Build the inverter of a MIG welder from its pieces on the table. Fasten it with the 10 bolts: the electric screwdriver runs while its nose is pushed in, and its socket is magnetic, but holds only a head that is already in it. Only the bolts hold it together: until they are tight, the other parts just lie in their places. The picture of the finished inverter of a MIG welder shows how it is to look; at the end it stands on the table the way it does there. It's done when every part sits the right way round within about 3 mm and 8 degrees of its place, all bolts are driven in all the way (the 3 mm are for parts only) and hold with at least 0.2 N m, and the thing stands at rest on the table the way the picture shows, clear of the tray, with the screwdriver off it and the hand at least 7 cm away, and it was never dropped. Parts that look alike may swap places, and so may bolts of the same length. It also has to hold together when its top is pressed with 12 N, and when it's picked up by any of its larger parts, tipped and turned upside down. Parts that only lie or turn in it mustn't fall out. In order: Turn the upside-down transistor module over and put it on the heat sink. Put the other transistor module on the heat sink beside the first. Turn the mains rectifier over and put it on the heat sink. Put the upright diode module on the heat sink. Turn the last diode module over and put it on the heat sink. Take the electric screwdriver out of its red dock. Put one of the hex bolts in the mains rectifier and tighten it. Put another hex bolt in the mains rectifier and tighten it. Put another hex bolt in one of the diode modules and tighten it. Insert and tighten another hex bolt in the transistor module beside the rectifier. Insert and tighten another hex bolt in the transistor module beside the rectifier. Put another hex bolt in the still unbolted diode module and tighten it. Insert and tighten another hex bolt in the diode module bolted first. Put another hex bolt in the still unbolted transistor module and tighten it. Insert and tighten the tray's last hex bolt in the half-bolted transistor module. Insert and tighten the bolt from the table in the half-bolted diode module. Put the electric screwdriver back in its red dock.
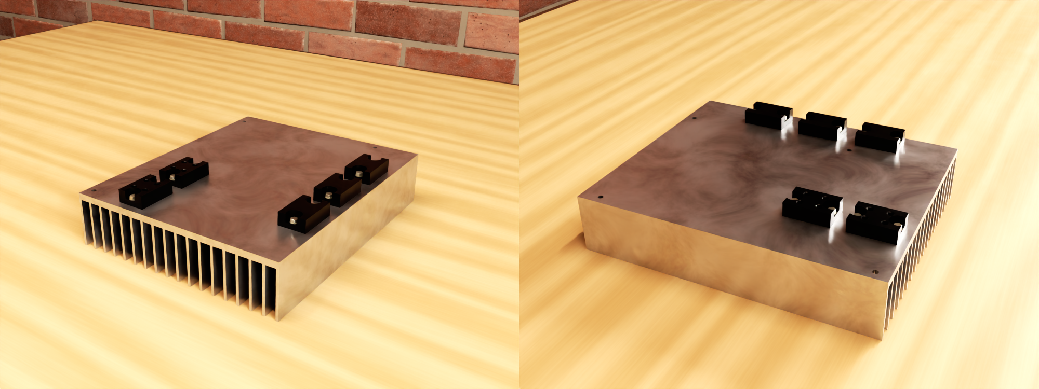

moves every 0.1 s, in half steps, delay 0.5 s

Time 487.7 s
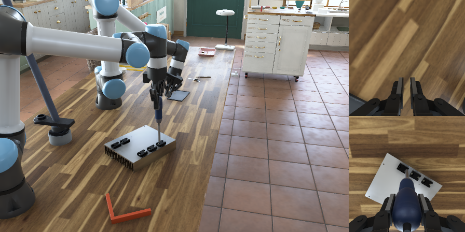C527 R484634537500600500476500403034 L494678665473594478414466463010

L503510579515476487500
L501512560513482489500
L502514537508488492500
L502516519
L503514507
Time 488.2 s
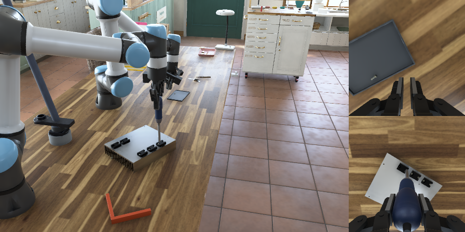C527 R484634537500600500476500403034 L495678694492599492427488433010

hold
L500502498502500500500
hold
L500500500
hold
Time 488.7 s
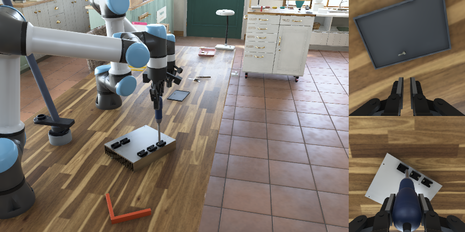C527 R484634537500600499476499403034 L496682708501600499437499422010

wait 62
R498500502 L502502498500500500496
R494502501 L505506495
R494504501 L508514490
R498508502 L514522485500502500500
R500510502 L516526485
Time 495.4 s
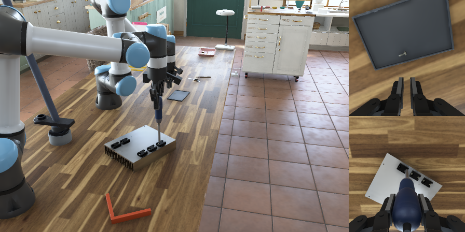C527 R484634537500600499476499403034 L496683708500600500437500422010

R500510500 L512524490
R500508500 L508518494500500498500
R500506500 L503512497
L502506498
R498502500 L505504495
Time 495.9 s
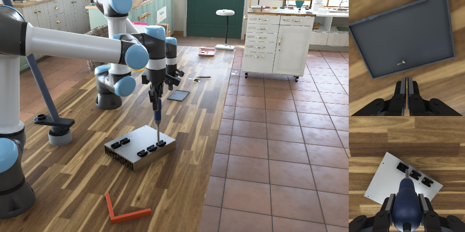C527 R483636537500600499476499403034 L498686706500600500437500423002

R498504502 L510500492
R500506502 L512500490
R500506502 L512500490
R500508500 L512500490
R498510500 L510498492
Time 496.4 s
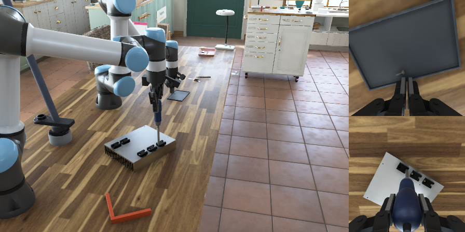C527 R483637537500600499476499403034 L500690704501600500437501423002

R498510498 L505492495500502500500
R498510500 L502484500500508500500
L503476503502518500500
R500508500 L505476503503526503508
R500508500 L509480506503532505500
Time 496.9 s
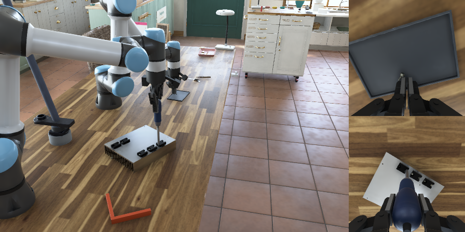C527 R483638537500600499476499403034 L503690702501600500437501423002

R500510500 L509486506503530505500
L505492503502520502500
L502496500502512500500
hold
hold
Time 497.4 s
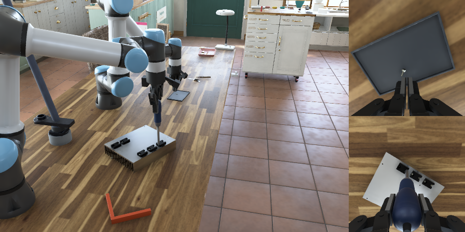C527 R483638537500600499476499403034 L504685702500600502425501433009

hold
hold
hold
hold
hold
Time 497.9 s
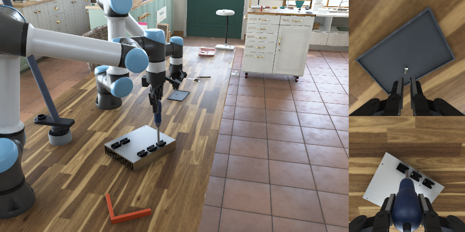C527 R483638537500600499476499403034 L505683702499600504417501444010

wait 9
R500506500 L505504495500508500500
R502498500 L511516486500526500500
R504492499 L512524482500530500500
R505488497 L508524483500516500500
R507482497 L505520489
R506478499 L501516496
R506484499 L500512500
R502490498 L500508502
L500506500
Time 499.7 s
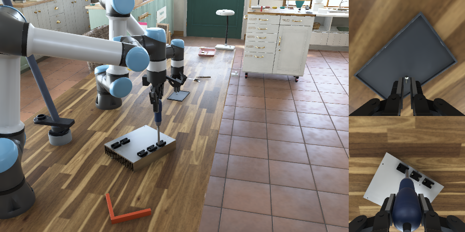C527 R483637537500600499476499403034 L507687700499600504409501458010

L500504500
hold
hold
L500500500500500500497
hold
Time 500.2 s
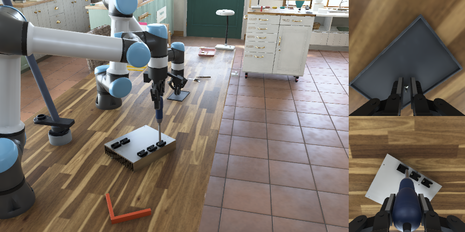C527 R484634537500600499476499403034 L508690699499600504409501458010

hold
hold
L500500500500500500497
hold
hold
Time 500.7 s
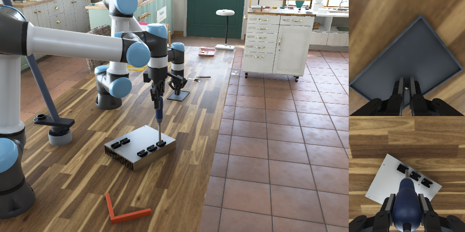C527 R484634537500600499476499403034 L508691699499600504409501458007

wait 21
R496502501 L500492500
R491506502 L500482498498502502500
R491510502 L499470485495504503500
R496510501 L495464468493508505500
R500508500 L491464439488514510500
R500506500 L487470411482518516500
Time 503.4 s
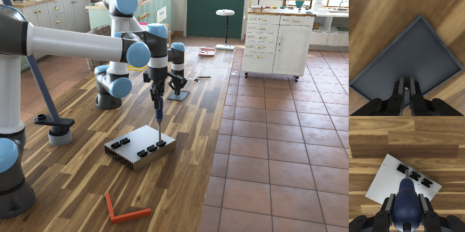C527 R484634537500600499476499403034 L508691699499600504409501458006

R500504500 L488480397480522518500
R500504500 L490488389476524517500
R500504500 L491488385472524516500
R500504500 L490486383469524518500
R500502502 L491488383470524516500
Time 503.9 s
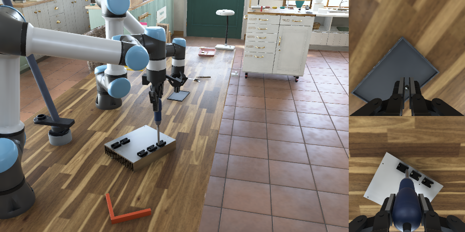C527 R483637537500600499476499403034 L506683689494600497406493466006

R500504502 L491492385470524514500
R500506502 L491492387468522513500
R500504500 L490492389466520513500
R502506500 L488492391467520511500
R502508500 L486492388465520511500
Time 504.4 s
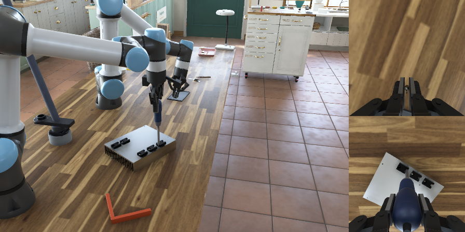C527 R483638537500600499476499403034 L503679658476595479404473491006

R500508500 L486492388465520511500
L488490389465518509500
R500506500 L488488391463516508500
L487484393461516508500
L492486390462516506500
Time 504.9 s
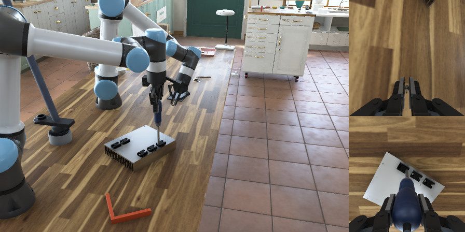C527 R483638538499600499476499403034 L500676628460583461409465520006

L495490388462514506500
L495492388462512506500
L496490390462510506500
L497490387460510505500
L493494384460508503500
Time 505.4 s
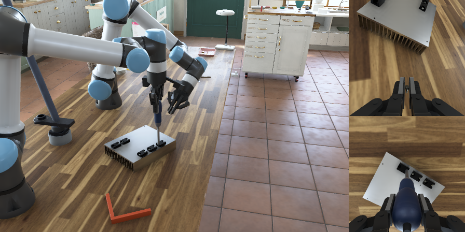C527 R483639538500600499476499403034 L497672598446564446417469546006

L489498387462506504500
L485502394464506504500
L482510416471504502500
L481514438479500501500
L484516464
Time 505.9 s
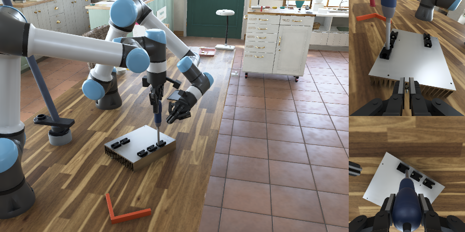C527 R483639538500600499476499403034 L495670567436541435425485564006

R500504500 L487516483
hold
L498504498
hold
hold
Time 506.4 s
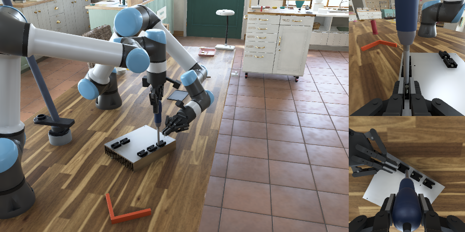C527 R483639538500600499476499403034 L490671544432523430428500570006

hold
hold
hold
hold
hold
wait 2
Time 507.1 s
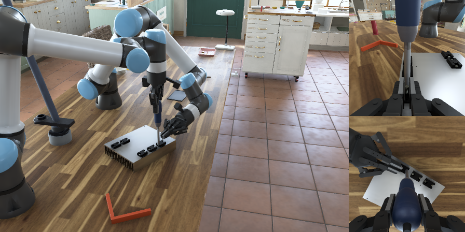C527 R483639538500600499476499403034 L489673543433522429428500569006

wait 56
R500506500 L502504502
R500508500 L503512503
R500510498 L503516503
L502512502
R500508498 L502506502
L500506502
L500504500
L500502498
hold
L498502500
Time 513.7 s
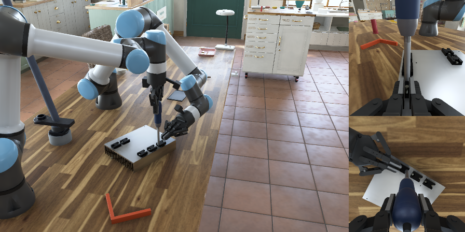C527 R483639537500600500476500403034 L490675544433522429428500569006

R500508500
L498500502
R500508500 L500500502
R500508500
hold
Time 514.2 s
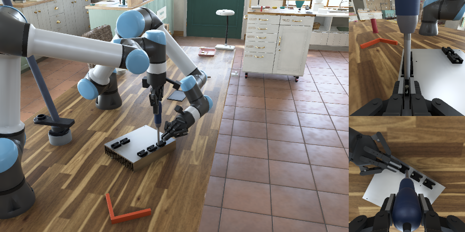C527 R483639537500600500476500403034 L490676544433522429428500569006

hold
hold
hold
hold
hold
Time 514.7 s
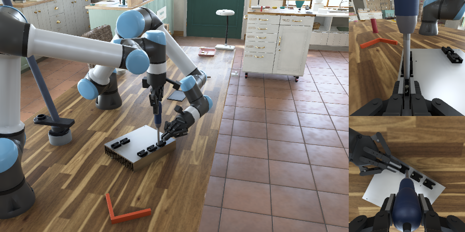C527 R483640537500600500476500403034 L490676544433523429428501569006

hold
hold
hold
R500506500500502500500
hold
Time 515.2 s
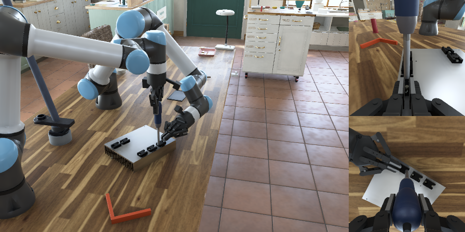C527 R483640537500600499476499403034 L490676544433522429428501569006

hold
hold
hold
hold
hold
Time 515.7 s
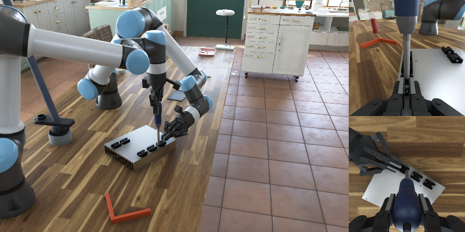C527 R483640537500600499476499403034 L490676544433522429427501569006

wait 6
L500500500500500500505
L500500500500500502504
hold
R500502500
R500498500
R500484502 L503498503
R502470502 L506492508
R510462508 L504486517505500495500
